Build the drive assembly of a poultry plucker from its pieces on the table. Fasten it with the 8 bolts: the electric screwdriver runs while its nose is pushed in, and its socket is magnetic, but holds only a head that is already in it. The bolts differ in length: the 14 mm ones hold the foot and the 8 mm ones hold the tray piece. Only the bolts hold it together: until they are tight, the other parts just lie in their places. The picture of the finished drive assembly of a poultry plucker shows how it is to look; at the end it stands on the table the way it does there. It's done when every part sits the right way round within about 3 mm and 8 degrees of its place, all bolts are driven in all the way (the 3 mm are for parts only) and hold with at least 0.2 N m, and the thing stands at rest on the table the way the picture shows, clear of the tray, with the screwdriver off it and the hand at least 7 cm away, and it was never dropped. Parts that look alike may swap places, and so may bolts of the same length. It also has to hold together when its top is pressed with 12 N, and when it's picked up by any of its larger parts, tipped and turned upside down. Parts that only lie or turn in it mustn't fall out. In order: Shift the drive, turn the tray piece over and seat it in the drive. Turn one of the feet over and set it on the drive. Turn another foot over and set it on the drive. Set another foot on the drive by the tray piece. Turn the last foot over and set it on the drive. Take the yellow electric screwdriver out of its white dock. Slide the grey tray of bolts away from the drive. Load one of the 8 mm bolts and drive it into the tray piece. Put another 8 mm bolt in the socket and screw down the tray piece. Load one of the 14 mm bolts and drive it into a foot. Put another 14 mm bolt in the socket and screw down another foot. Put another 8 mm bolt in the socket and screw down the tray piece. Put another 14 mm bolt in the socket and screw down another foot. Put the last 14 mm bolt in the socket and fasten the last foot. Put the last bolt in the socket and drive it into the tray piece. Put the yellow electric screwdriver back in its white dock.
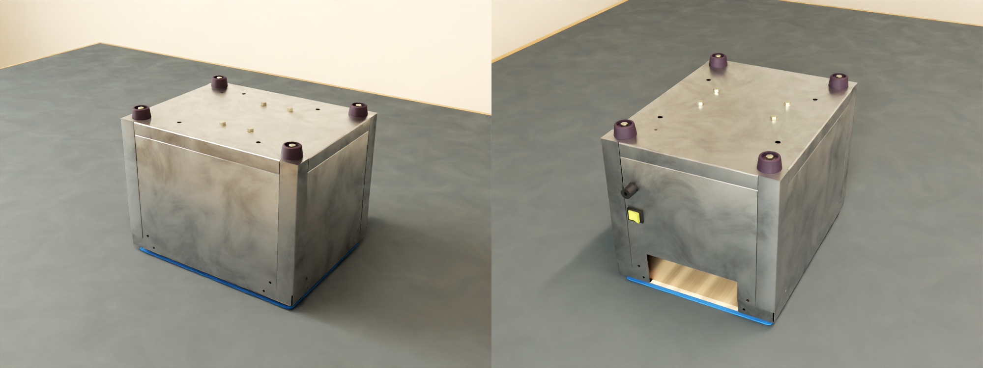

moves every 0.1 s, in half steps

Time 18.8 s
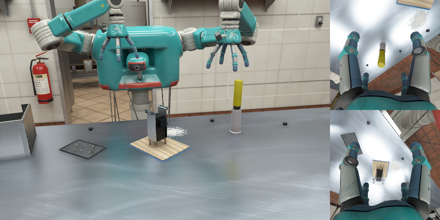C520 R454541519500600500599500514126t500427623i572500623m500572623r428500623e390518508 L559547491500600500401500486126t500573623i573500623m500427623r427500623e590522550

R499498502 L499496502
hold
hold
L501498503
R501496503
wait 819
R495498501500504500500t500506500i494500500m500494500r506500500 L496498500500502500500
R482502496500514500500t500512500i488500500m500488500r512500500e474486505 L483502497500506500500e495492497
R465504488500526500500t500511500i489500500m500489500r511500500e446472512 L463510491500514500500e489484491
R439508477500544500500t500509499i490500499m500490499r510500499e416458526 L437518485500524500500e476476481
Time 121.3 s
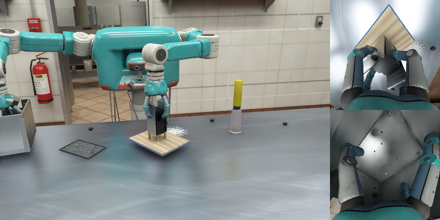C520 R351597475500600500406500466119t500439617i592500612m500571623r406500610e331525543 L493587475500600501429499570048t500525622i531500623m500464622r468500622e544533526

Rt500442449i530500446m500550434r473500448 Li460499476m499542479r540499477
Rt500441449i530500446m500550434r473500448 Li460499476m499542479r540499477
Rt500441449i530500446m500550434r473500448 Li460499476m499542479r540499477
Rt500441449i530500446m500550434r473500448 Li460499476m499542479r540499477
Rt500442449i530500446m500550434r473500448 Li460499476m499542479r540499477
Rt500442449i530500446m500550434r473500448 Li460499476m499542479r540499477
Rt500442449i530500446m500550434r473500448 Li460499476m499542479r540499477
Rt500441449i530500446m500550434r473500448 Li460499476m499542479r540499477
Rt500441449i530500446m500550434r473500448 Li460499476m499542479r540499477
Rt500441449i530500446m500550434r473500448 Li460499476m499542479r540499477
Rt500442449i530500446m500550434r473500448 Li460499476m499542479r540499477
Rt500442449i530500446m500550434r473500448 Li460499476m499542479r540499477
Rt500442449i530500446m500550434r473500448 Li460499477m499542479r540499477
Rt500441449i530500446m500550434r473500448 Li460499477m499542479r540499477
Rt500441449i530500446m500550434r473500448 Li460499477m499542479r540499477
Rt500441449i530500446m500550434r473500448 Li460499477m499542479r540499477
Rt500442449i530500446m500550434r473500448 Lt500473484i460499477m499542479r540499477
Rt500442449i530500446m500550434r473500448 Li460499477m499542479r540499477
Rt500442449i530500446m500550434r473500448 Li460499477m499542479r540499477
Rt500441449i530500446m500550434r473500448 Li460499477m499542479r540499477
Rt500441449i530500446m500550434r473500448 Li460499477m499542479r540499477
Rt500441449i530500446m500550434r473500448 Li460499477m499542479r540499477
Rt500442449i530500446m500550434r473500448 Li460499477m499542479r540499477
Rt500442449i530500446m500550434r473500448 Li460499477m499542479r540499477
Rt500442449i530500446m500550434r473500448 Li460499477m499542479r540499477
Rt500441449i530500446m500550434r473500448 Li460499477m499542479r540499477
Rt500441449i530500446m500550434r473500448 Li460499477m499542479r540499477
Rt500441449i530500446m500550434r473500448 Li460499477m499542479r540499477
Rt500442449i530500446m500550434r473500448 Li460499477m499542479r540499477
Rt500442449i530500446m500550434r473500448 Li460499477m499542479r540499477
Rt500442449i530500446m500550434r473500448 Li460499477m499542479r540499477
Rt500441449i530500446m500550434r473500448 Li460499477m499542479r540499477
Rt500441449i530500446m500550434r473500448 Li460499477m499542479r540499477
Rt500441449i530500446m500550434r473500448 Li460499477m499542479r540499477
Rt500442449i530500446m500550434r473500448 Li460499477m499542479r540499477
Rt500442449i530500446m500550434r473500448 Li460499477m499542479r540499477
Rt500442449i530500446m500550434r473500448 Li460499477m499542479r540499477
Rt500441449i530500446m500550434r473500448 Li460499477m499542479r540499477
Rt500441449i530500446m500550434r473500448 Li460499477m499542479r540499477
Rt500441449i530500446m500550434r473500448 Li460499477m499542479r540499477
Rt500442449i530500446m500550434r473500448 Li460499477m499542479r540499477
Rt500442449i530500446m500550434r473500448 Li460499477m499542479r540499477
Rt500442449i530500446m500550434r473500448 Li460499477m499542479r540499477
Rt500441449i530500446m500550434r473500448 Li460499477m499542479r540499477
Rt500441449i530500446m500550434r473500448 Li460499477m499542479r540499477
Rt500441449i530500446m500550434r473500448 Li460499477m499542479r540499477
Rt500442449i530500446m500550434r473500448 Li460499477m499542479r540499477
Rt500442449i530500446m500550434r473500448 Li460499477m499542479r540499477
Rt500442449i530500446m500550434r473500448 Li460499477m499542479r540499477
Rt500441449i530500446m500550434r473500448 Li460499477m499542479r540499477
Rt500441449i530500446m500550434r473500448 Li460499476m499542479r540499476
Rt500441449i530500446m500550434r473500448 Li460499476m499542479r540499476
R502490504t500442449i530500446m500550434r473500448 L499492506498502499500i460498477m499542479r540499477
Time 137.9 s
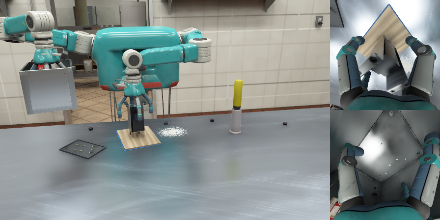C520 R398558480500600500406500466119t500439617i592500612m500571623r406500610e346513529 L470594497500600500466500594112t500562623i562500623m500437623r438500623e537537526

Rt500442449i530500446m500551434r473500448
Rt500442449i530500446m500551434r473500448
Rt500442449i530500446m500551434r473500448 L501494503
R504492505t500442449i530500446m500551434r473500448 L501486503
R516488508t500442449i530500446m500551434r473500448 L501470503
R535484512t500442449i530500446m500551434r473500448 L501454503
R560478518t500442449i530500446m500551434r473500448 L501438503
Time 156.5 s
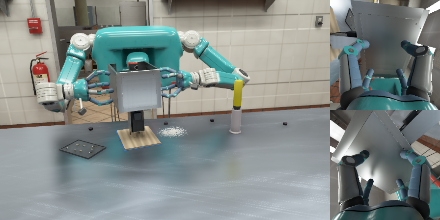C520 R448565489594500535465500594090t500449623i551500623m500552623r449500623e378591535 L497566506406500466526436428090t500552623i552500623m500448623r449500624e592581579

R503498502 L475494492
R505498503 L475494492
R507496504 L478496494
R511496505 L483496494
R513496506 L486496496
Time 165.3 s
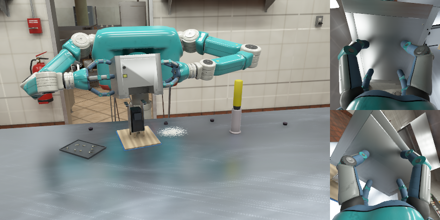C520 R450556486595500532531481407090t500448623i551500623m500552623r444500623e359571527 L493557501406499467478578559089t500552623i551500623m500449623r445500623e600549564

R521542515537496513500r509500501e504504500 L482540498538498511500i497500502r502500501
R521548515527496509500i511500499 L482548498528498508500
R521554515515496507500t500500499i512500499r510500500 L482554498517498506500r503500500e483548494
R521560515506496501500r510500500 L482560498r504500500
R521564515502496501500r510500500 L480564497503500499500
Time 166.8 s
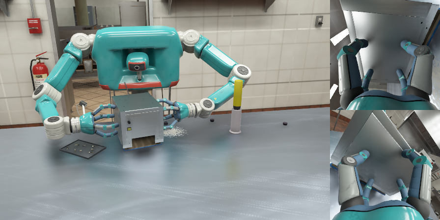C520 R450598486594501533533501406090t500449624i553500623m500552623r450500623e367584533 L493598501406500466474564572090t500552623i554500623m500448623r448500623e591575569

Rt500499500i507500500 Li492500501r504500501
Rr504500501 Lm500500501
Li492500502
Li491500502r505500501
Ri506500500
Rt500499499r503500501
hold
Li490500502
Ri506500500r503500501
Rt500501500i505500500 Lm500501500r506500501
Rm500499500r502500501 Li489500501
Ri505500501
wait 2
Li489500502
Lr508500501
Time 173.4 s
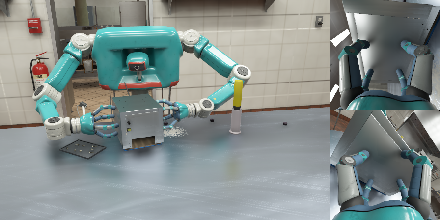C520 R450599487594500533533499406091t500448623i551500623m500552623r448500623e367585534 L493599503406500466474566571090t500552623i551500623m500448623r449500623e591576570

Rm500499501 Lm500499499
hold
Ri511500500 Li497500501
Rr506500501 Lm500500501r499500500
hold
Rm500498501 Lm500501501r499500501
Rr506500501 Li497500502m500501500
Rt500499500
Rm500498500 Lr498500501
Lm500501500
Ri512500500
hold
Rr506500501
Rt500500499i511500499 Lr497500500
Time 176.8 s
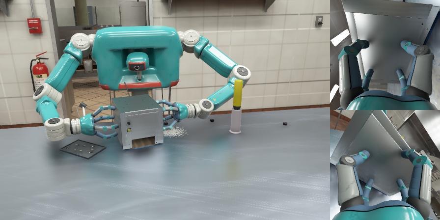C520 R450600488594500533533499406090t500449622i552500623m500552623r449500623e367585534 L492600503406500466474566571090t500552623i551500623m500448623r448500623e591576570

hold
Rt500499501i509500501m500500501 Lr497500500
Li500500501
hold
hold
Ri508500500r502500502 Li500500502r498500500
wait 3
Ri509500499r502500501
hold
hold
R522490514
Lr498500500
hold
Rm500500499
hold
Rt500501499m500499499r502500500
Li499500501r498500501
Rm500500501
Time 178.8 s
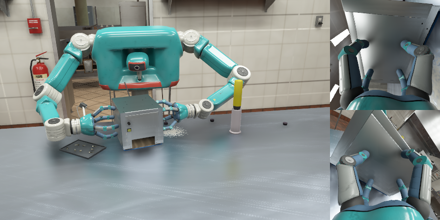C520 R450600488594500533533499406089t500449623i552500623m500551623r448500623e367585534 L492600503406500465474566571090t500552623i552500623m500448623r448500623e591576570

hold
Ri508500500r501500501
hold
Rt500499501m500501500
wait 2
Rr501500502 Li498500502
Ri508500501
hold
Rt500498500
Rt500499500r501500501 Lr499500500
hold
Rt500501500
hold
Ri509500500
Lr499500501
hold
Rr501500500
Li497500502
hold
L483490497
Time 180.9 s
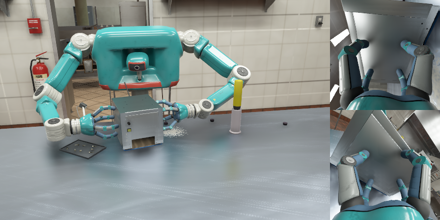C520 R450600488594500533533499406091t500448623i552500623m500552623r448500623e367585534 L492600503406500466474566571090t500552623i552500623m500448623r448500623e591576570

R519492511 L485492498m500500499
R518494509r501500501 L488494497i497500501m500500499
R515494507i509500499 L489496498m500499500
R512494507 L489496498
R510494506 L492498498m500500501
R509496505 L494498499r498500500
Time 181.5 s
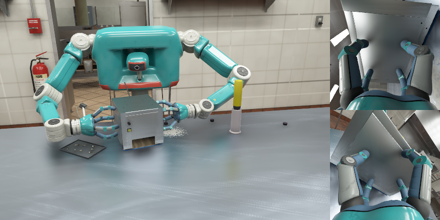C520 R450600488594500534534499406090t500448623i553500623m500552623r450500623e368585534 L493600503406500466474566571090t500552623i553500624m500448623r449500624e591576570

R505496503i507500500r499500501
Rr498500501
Ri505500500 Li495500500
R505494503r496500500
Ri504500499
Rr495500500 Li494500500
Ri503500499
hold
Ri502500500 Lm500500499
Rr496500500 Lr498500499
Rr496500500
Ri501500500r496500500
Rr496500500 Lm500500501r499500500
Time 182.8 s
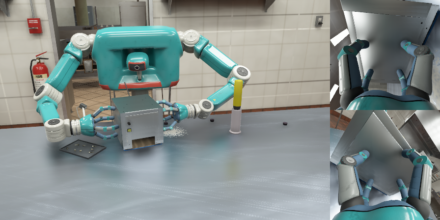C520 R450600488594500534534498406090t500448623i553500623m500552623r446500623e368585533 L492600503406500465474565571090t500552623i551500623m500448623r446500623e591576570

hold
R505496503i501500500
Ri501500500 Li496500501r501500500
Ri499500500r499500500 Lr502500500
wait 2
Rr501500500
Ri498500500m500499500
hold
Li497500501
Rr502500500
Ri497500500
Ri497500501r503500501
Li497500500
Ri497500501
Rr504500500
Ri496500500
Rm500501500
Li498500500
Rr503500500
Ri496500500 Lm500500499
hold
Li498500501
Ri496500501
Lm500500501r500500501
hold
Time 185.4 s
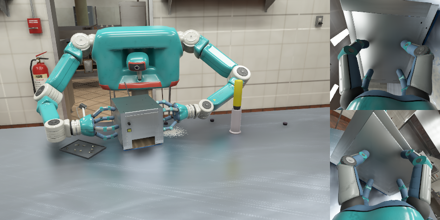C520 R450600487594500534534498406091t500448623i551500623m500552623r449500623e368585533 L492600503406500465474565571090t500552623i552500623m500448623r448500623e591576570

Ri497500501r502500501
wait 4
Ri498500500 L496496500
R505498503
R505500503r501500500 L497498498r499500500
R505500503
L498498499
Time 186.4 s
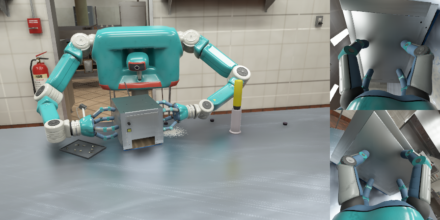C520 R450601487594500534534498406091t500448623i551500623m500552623r451500623e369586533 L493600503406500465474565571090t500552623i552500623m500448623r449500623e590576570

Ri498500500r499500500
Rr498500500
hold
Rr497500500 Li496500500
hold
Rr496500500
Ri499500500 Lm500500499
hold
Rr497500501
Rr497500501 Li498500500
Lm500500501
Lr499500499
Rr496500500
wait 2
Lr500500501
Li499500501
Rr498500500
Ri500500501r499500500 Lr501500500
hold
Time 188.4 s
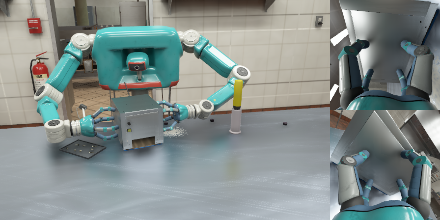C520 R450601487594500534534498406090t500448623i552500623m500552623r447500623e369586533 L493600503406500465474565571090t500552623i551500623m500448623r448500623e590576570

Li499500500
hold
Rr500500499
hold
Lm500500499
Ri500500499r501500500
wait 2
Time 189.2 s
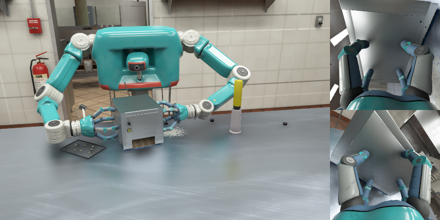C520 R450601487594499534534498406090t500448623i552500623m500552623r447500623e369586533 L493600503406500465474565571090t500552623i551500623m500449623r448500623e590576570

Rr501500501
Rm500499500 Lm500500501
Li499500500
Ri500500501r501500501 Li499500500
Li499500500
Li500500501
Rr501500500 L497496501i500500501
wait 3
Li500500499
hold
Rr502500500
hold
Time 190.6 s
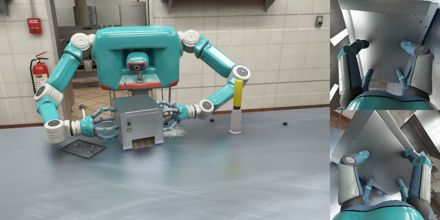C520 R450601487594500534534498406090t500448623i552500623m500551623r448500623e369586533 L493600503406500465474565571090t500552623i552500623m500448623r448500623e590577570

hold
Li500500501
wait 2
Lm500500499
hold
R503496502500500500500
hold
R503498502 L500496500m500500501
Ri499500500 L500496500500502500500e497504501
hold
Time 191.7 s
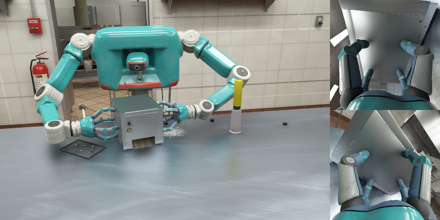C520 R450601487594500534534498406090t500448623i553500623m500551623r449500623e369586533 L493601502406500466475565571090t500552623i552500623m500448623r448500623e590577570

hold
Rr500500501
hold
Ri498500500r499500500
Rr499500500 Lm500501500
hold
hold
hold
Ri498500500r498500500 Li500500499
hold
hold
hold
Rr498500500
Li500500501
hold
Rr498500500
Lm500502500
Rr498500500
hold
Lm500501500
Ri499500501
hold
Li500500499
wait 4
Ri500500499
Li500500501
hold
Lm500500501
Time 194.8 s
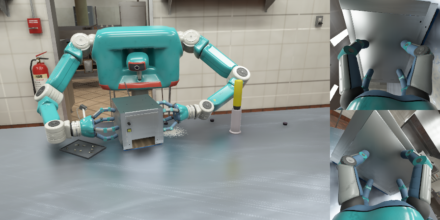C520 R450601487594500534534498406090t500448623i551500623m500551623r448500623e369586533 L493600503406500466474565571090t500552623i552500623m500449623r448500623e590577570

Ri501500500 Lm500499500
Rm500500501
hold
Ri501500501
Rm500501500
hold
Ri499500500
R502496504500500500500r499500501
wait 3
Rr499500500
R503496502 Li500500499
R502496501 L499498502
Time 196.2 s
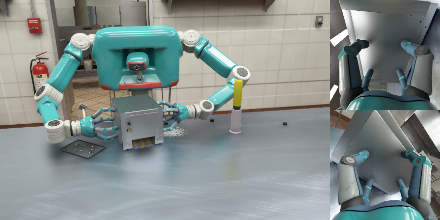C520 R450601487594500534534498406090t500448623i552500623m500552623r448500624e369586533 L493600503406500466475565571090t500552623i552500623m500448623r448500623e590577570

R500498500r499500499 L501498503
R498498499 L503498502
R493496496 L508496502
R489490495 L511492505i500500501
R485476498r501500500 L514476508
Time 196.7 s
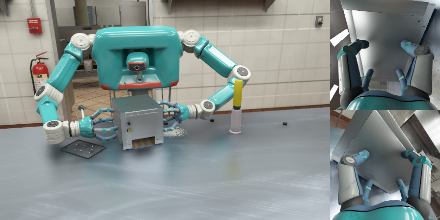C520 R448601486594500534534498406091t500448623i552500623m500552623r447500623e369585533 L494600503406500466475565571090t500552623i552500623m500448623r448500623e591576571

R485456498e474482496 L516456508
R478436501 L524436507
R469422505 L529424506
R460414508 L535416507
R456410511 L541410506
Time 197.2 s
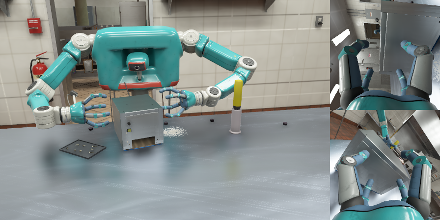C520 R441584487594500534534498406090t500448623i552500623m500552623r448500623e359579534 L501584504406501466475565571090t500552623i552500623m500448623r448500623e599564573

R462420509e468484511 L537420504
R471438506 L527438502
R484462504 L516462500
L507482500
R499494502
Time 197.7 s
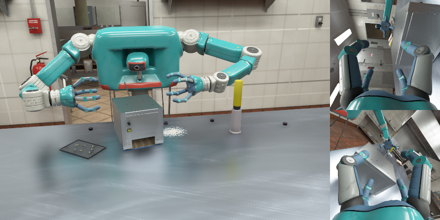C520 R435571488594500534534498406091t500448623i552500623m500552623r448500623e353576535 L508571505406500466475565571090t500552623i552500623m500448623r448500623e604554576

hold
L499498502
hold
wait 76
Lt500502501i504500500m500499501r496500500
Lt500508502i515500499m500493502r483500499
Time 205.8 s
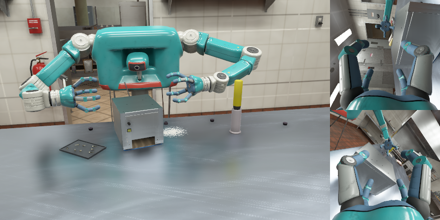C520 R435571488594500534534498406091t500448623i552500623m500552623r448500623e353576535 L508571505406500466475565571091t500552623i552500623m500448623r448500623e604554576

Lt500514501i530500495m500486501r473500496
Lt500516500i532500491m500482500r463500488
Li528500488m500486498r474500490
Lt500508499i517500490r485500491
Li511500492r492500493
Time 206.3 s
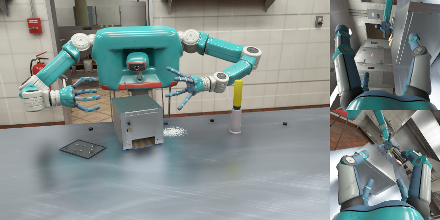C520 R435571488594500534534498406091t500448623i552500623m500552623r448500623e353576535 L508571505406500466475565571126t500571624i591500613m500428623r409500613e604554576

Lm500499500r496500497
Lr498500498
Lr497500497
Ri501500500 Lr497500497
Rt500497501i507500500m500503501r494500500
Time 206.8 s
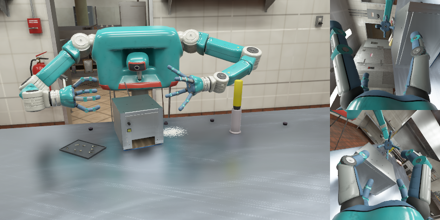C520 R435571488594500534534498406091t500448623i552500623m500552623r448500623e353576535 L508571505406500466475565571126t500573623i596500609m500427623r407500611e604554576

Rt500490501i518500499m500510501r480500499
Rt500485501i536500491m500516501r470500495
Rt500483499i534500488m500517499r463500486
Rt500488499i523500490r475500488
Rt500493499i511500493r484500490
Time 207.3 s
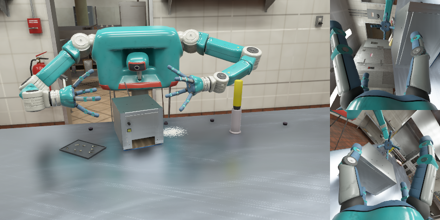C520 R435571488594500534534498406126t500429624i589500614m500571624r411500614e353576535 L508571505406500466475565571126t500573623i596500609m500427623r404500609e604554576

Rt500498499i507500494r493500494
hold
hold
Ri502500498
hold
Ri502500498r499500500
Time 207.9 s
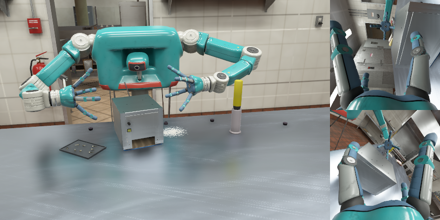C520 R435571488594500534534498406126t500427623i592500613m500572623r404500608e353576535 L508571505406500466475565571126t500573623i596500609m500427623r404500609e604554576

Ri502500498
Ri502500498
hold
hold
Ri504500497
hold
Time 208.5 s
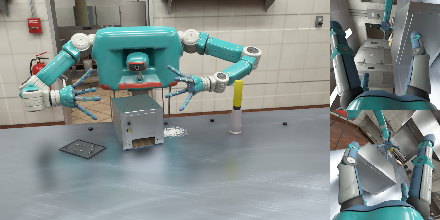C520 R435571488594500534534498406126t500427623i591500613m500572623r403500608e353576535 L508571505406500466475565571126t500573623i596500609m500427623r404500609e604554576

hold
Ri503500497
Ri503500497
Ri503500497
hold
Ri503500497
Ri503500497
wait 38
Rt500503501i504500496m500498500 L501496503498500499500t500497500m500503500
R503484502494502499500t500512501m500489500 L507500507490500489500t500489500m500511500
R507470504484504495500t500513500m500488500 L516506512481502477500t500488500m500512500
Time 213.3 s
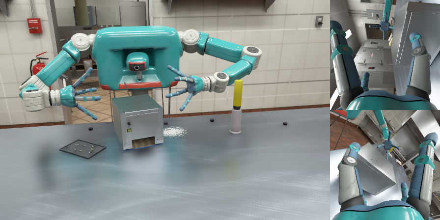C520 R435570488594500533533497406125t500431624i592500612m500569624r403500608e353576535 L508571505406502466477568569124t500569624i596500609m500431624r404500609e605553576

R510446511471508489500t500511500m500489500 L529514522465506458500t500490499m500511499
R516426517457512486500t500507499m500490499 L541522532446512439500t500493499m500510499
R521414520448514485500t500505500m500489500 L551530539437522426500t500494500m500511500
R524412522446516485500t500505500m500489500 L556538539435530423500t500494500m500512500
R522412521447516487500t500505500m500488500e489486498 L555542536436540421500t500494500m500512500
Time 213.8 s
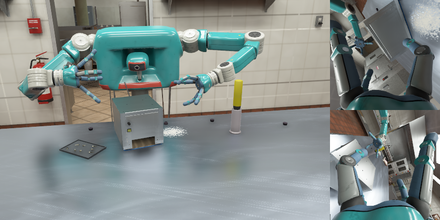C520 R440552492597500523520457412093t500445623i592500612m500551623r403500608e350575537 L520580513413538470531591527093t500556623i596500609m500449623r404500609e609534582

R521416520449514488500t500507500m500488497 L553544537440548421500t500493500m500512497
R518432516459510491500t500508500m500488494 L551544536445556424500t500493500m500512493
R512454512473508495500t500508500m500488490 L551544536451562428500t500492500m500513489
R506474506486504496500t500508498m500488490 L552544534455570428500t500492499m500512491
R501488503t500507496m500489493 L551544536463576430500t500492496m500511494
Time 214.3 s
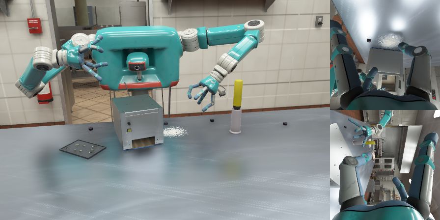C520 R444537495599500514509429430063t500456623i592500612m500532614r403500608e349572535 L535594523440578481576547454063t500544623i596500609m500468613r404500609e609523584

R499496502500500500500t500509493m500489497 L551544536471580433500t500491493m500511498
Rt500511490m500494499 L551544536479586435500t500489490m500506499
Rt500512492m500495500 L548544536487590441500t500488492m500505500
Rt500509495m500497500 L546544535494588445500t500490495
Rt500507498 L538546530499576455500t500493498m500502500
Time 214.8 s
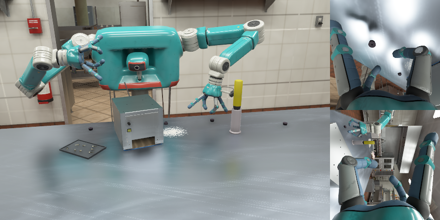C520 R444537495599500514509429430037t500472612i592500612m500522611r403500608e349572535 L550607532483598496526500404037t500528612i596500609m500478611r404500608e607524578

Rt500505499 L528548524504558467500t500495499
Rt500505500m500499500 L518546516504534479500t500495500
Rt500499499m500498499 L509540508502514489500t500497500
Rt500500498i502500498m500494497r502500502 L502528504t500497500e494512487
Rt500500498i499500501m500493497r505500505e498498499 L499514502500500500500
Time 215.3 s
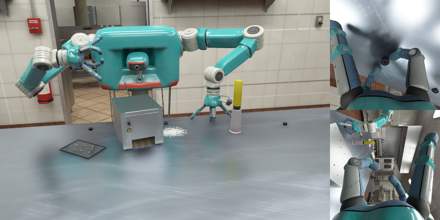C520 R444537495599500514509430430030t500476610i592500612m500520610r404500609e350571536 L555619536500600500497500400029t500522612i596500609m500479611r404500608e605530572

Ri497500503r506500505 L499504502e499502497
Ri496500503m500497499r506500505
Rt500502502i506500495m500505503r496500497
Rt500502502i505500495m500506503
Ri506500495r496500496
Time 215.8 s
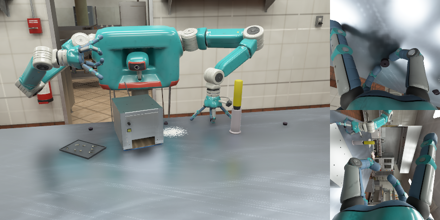C520 R444537495599500514509429430026t500478611i593500612m500518610r407500611e349572535 L555620536500600500497500400028t500520611i596500609m500479611r404500608e605530572

Ri503500497r497500497
Rr497500497
hold
Ri501500499r497500497
Rr497500497
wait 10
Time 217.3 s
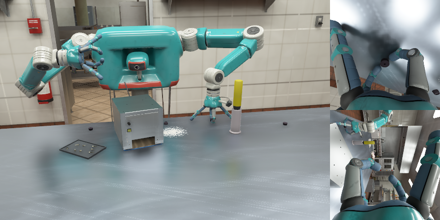C520 R444537495599499514509430430028t500479611i596500609m500520611r407500611e349572535 L554620536500600500497500400028t500520611i596500609m500479611r404500608e605530572

hold
hold
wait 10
L500498500
L502500501t500496500m500505500
hold
